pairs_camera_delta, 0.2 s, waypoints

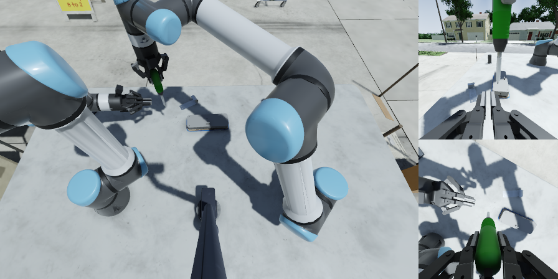R -207 -241 714, 0 47 88, 89 -40 21, 31. L -293 -175 860, 96 -7 27, 19 87 -45, 7. Camera 845, 0 -46 -89

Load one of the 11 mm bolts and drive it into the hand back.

R: position x=+40 y=+23 z=+22 rotation rx=+0.5 ry=-5.0 rz=-9.6 grip=-10 | L: position x=+20 y=+5 z=+9 rotation rx=+0.2 ry=+3.0 rz=+10.2 grip=+1
